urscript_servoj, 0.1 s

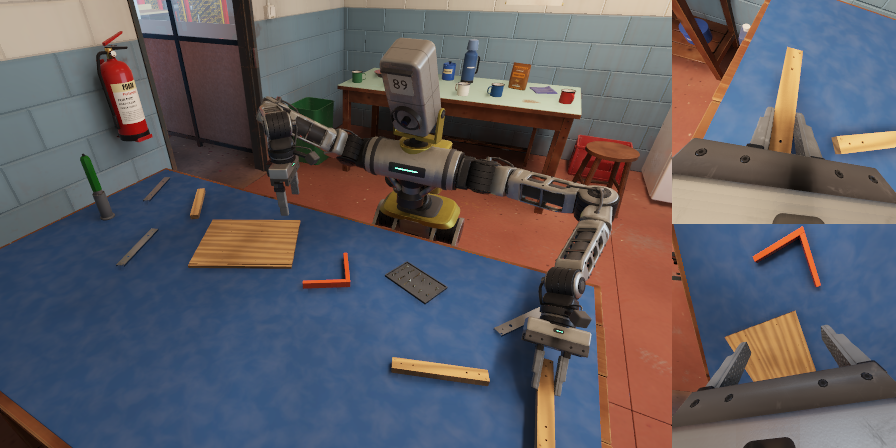R joints 133 41 -112 88 -56 100 -65, 439 -216 222, -5 5 -100, 95 31 -3, 99. L joints 109 73 -119 89 -109 34 31, 587 465 56, 75 5 -66, 6 -100 -1, 27. Torso joints 226. Base. Camera 1175 317 734, -74 -39 -55, -47 88 -1
servoj([2.3128, 0.7186, -1.9544, 1.5277, -0.9699, 1.7377, -1.1319]) # right
rq_move(26) # right
servoj([1.9046, 1.2813, -2.0761, 1.5558, -1.8956, 0.5962, 0.5482]) # left
rq_move(192) # left
set_torso([0.226])
set_base([0.000, 0.000, 0.0000])

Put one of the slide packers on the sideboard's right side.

servoj([2.2795, 0.6361, -1.9612, 1.4363, -0.8923, 1.7075, -0.8886]) # right
rq_move(37) # right
servoj([1.9551, 1.2892, -2.0396, 1.6913, -2.0040, 0.7240, 0.6416]) # left
rq_move(255) # left
set_base([0.000, 0.000, -0.0001])
